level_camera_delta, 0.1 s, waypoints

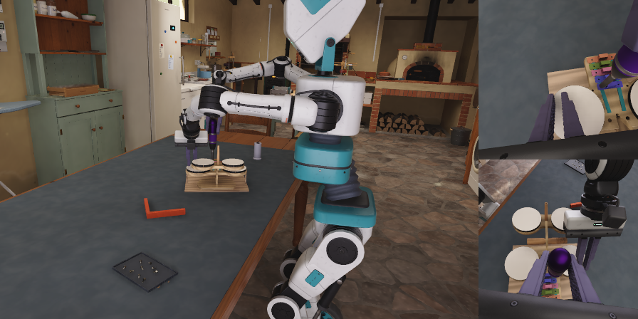R -101 320 1451, -6 80 -60, -100 -1 9, 35. L -187 457 1426, -6 86 50, 99 0 11, 13. Base. Camera 1311, 1 29 96, 100 -4 0

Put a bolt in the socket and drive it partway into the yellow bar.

R500507500499500500490 L501505499500501498500 B500500500
